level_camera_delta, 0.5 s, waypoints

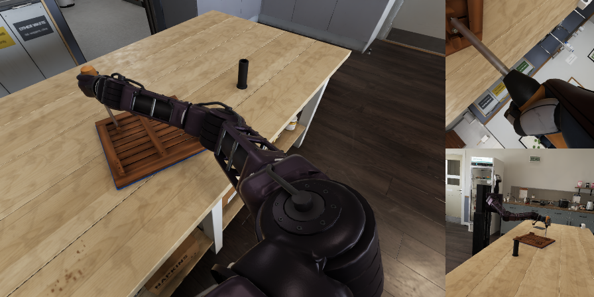R -368 359 573, -18 12 98, -96 21 -20, 0, tips 31 50 87, 17 31 69, 5 25 65, -7 21 62, -18 22 63. Base. Head -51 50. Camera 1300, 0 77 64, 100 0 0

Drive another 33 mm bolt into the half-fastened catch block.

R500507500500500499500t497510495i501505475m499514482r498513481l500510473 B500500500
